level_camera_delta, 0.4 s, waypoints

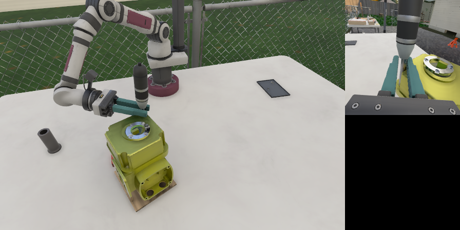R -95 355 435, 97 15 -17, -18 0 -98, 17. Camera 561, -2 65 76, 100 4 0

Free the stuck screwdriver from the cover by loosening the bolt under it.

R499499499500514500500
